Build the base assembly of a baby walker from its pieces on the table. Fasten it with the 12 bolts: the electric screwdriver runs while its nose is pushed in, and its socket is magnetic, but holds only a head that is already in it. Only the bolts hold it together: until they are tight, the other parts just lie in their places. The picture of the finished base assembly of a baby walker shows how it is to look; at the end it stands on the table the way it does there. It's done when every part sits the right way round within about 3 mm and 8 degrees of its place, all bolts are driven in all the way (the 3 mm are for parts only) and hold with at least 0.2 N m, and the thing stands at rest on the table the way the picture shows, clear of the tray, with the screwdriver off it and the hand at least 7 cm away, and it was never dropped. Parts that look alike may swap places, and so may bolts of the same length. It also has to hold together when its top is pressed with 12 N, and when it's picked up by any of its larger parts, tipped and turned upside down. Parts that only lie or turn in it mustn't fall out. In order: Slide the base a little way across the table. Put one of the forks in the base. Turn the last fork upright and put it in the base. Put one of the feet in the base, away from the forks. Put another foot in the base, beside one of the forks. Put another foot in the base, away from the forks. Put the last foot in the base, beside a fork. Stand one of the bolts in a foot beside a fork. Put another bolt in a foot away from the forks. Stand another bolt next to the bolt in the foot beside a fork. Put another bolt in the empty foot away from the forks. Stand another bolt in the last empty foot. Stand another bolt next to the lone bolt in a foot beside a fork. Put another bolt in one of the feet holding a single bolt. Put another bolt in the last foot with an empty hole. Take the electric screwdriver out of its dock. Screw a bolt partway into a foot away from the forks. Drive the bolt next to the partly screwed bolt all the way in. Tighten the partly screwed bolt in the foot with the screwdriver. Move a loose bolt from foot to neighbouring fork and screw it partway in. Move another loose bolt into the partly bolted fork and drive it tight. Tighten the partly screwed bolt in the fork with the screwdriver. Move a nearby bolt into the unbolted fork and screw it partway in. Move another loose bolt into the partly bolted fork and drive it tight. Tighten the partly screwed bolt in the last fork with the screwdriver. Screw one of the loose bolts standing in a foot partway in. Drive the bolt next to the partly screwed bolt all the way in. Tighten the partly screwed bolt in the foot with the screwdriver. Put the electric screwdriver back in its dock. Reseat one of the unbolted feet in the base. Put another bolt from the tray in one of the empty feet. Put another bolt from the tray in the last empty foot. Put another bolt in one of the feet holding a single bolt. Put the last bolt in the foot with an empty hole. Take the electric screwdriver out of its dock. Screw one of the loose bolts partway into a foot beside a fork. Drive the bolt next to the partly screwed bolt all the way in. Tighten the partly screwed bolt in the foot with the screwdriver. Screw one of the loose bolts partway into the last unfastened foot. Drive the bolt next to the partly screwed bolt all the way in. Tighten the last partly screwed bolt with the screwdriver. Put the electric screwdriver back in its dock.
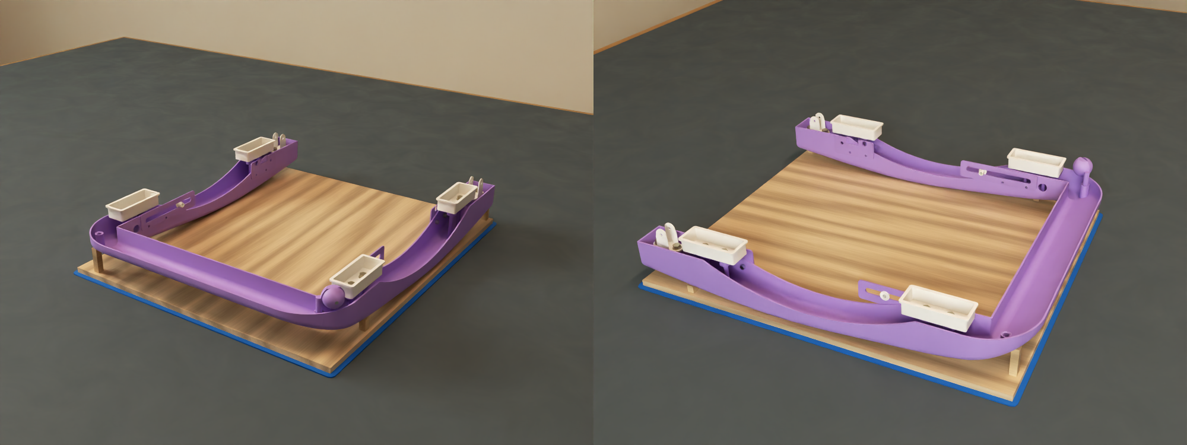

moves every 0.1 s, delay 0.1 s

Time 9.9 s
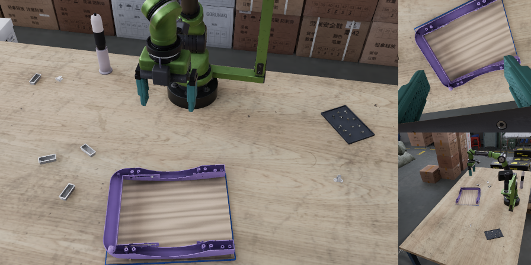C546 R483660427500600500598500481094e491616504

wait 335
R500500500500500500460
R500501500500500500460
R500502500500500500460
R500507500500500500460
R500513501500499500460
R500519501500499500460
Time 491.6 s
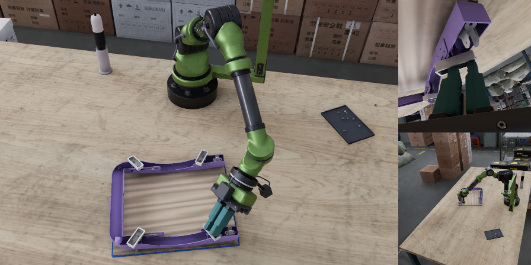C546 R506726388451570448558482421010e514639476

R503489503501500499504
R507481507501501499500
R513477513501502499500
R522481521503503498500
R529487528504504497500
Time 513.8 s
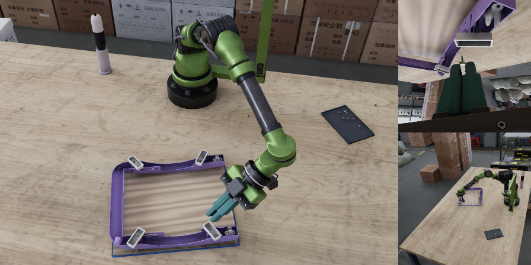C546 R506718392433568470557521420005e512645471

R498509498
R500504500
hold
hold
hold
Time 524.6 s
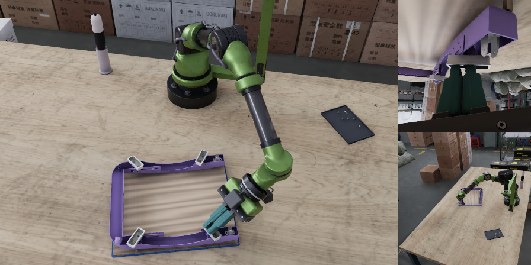C546 R505726390431565467556519420005e517649470

hold
hold
hold
R500500500500500500515
R500500500500500500504
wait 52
R500499500
R500496500
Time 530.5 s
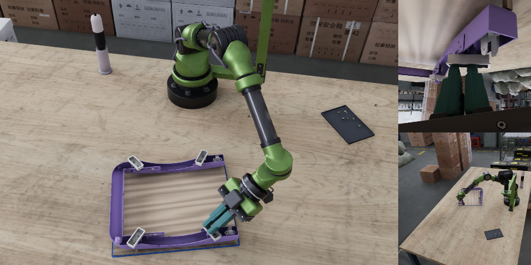C546 R505726390431565467556519420009e517649470

R502491502500500500505
R505484506
R510479512501500498500
R517479519502501497500
R523484526503502496497
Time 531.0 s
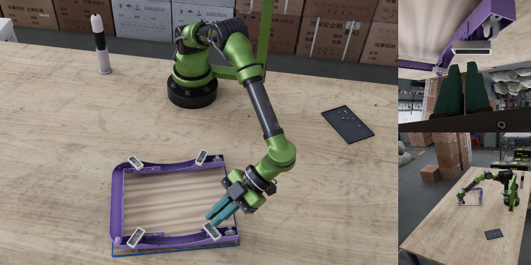C546 R507720393432566467557519420014e517644473

R529492532503502495500
R531497535503503494500
R533499536503503494500
R532500536503503494500
R532500537503502494500
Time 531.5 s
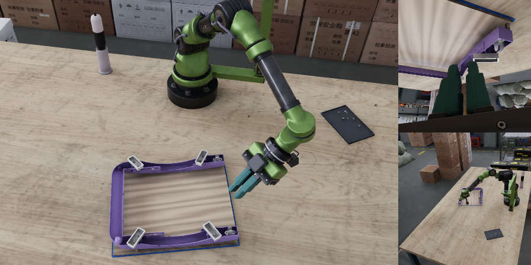C546 R522715410438574474555518419011e520636482

R532500536503503494500
R533500536503503494500
R533501536503503494500
R532500536503503494500
R532500536503503494500
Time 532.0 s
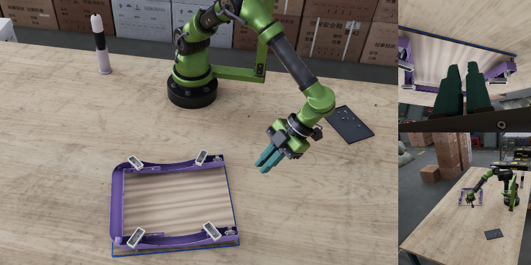C546 R540715430445581480553516417011e523631489

R533499536502503493500
R532500536502503493500
R532500537502503493500
R532500537502503494500
R533500536502503494500
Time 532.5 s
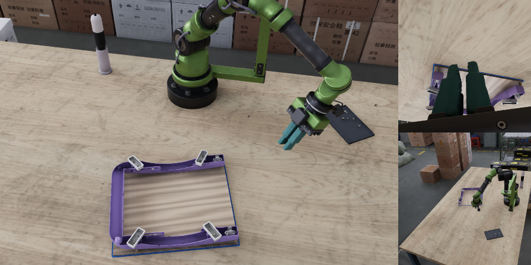C546 R558715449455588486550512415011e526628495

R533501537502503493500
R532501537501503493500e505500506
R532501536501503493500
R532501536501503493500e506503501
R532501536501503493500
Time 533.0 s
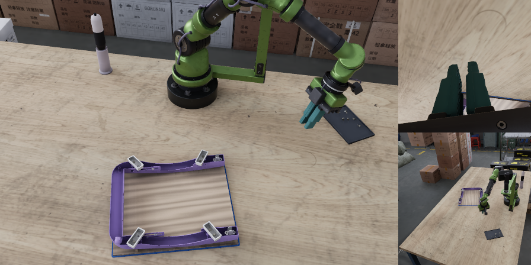C546 R576715469465593490547508412011e530628499

R532502536501503493500e507506497
R532506537501503493500e509510494
R532512536501504493500e513514492
R533519537501504493500e517519491
R532525535500503493500e519523491
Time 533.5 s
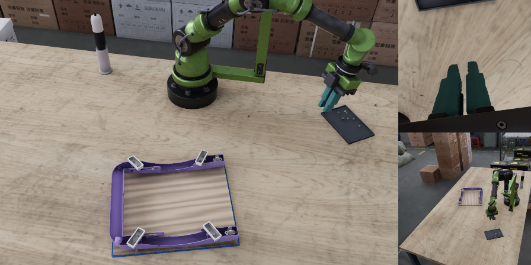C546 R594718489477597494542504409011e535632497

R528528532500503494500e520524492
R523529526500503495500e518525493
R517527518500502496500e514523493
R510521511500501497500
R505514505
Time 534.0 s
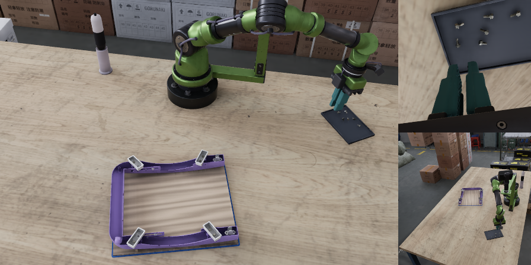C546 R607733505486599494537500407011e546645493

R501508501
R500503500
hold
hold
hold
hold
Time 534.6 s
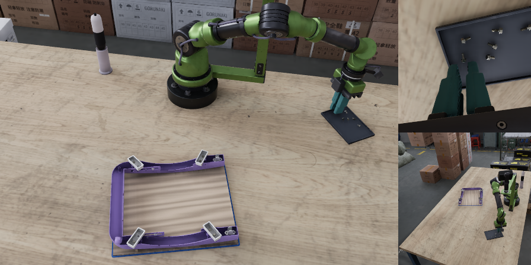C546 R609737506487599495537500407011e547648493

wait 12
R500501500
R500504499501501500500
R500506499501502500500
R500507499501502500500
R500506500
hold
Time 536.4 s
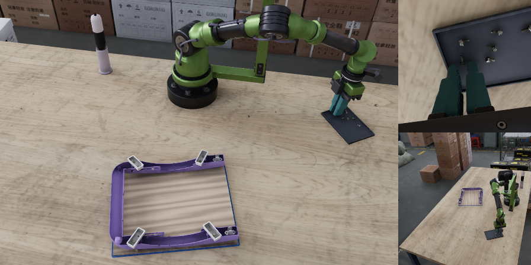C546 R609739506487599496535501406011e548649492

R500501500500500500497
R500500500
hold
hold
R500500500500500500497
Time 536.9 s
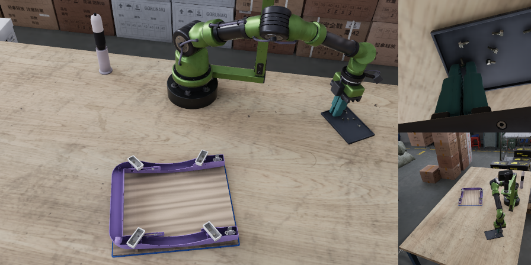C546 R608740506487599496535501406007e548649492

hold
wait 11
R500497500
R499494499
R493492497500499499500
R485492494
